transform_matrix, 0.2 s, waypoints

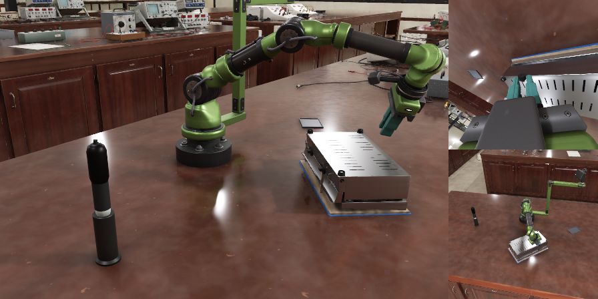R 475 181 143, -39 26 -88, 44 -79 -43, 15. Camera 789 -906 479, -58 74 -35, 79 62 0
matrix: 0.810 0.436 -0.391 0.475 0.553 -0.790 0.265 0.181 -0.194 -0.431 -0.881 0.143; gripper: 0.015

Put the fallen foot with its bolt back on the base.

matrix: 0.868 0.283 -0.408 0.477 0.433 -0.834 0.342 0.176 -0.244 -0.474 -0.846 0.147; gripper: 0.013
